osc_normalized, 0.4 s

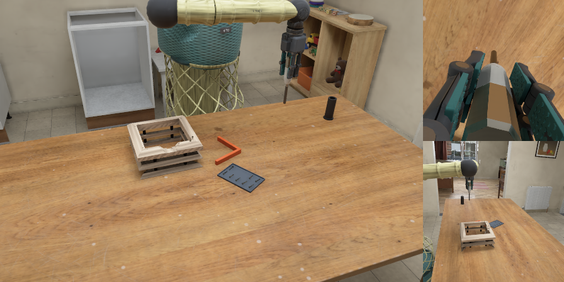R 661 32 291, -1 0 -100, 99 11 -1, 31. Base. Camera 1705 -862 816, -74 39 -54, 46 89 1

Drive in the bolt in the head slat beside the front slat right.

[0.030, -0.573, -0.005, 0.012, 0.001, 0.022, 0.62, 0.000, 0.000, 0.000]
